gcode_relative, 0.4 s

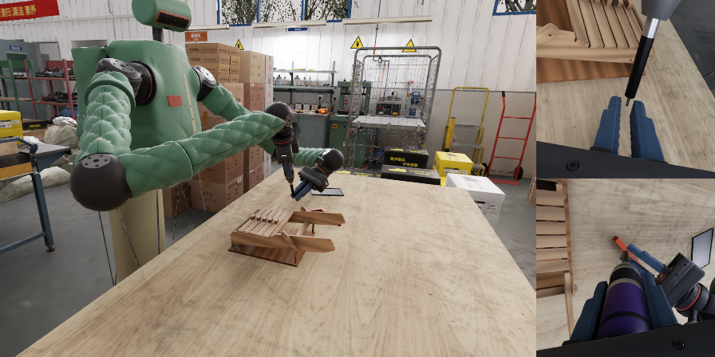R 645 -92 968, 4 47 -88, -32 84 43, 34. L 656 -20 850, -48 -67 -57, -87 45 20, 12. Camera 947 -1071 1248, -34 89 -29, 93 37 3

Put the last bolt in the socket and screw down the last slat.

T1 G91 G1 X-1.1 Y-7.5 Z15.4 A0.0 B0.0 C0.0 S23.8
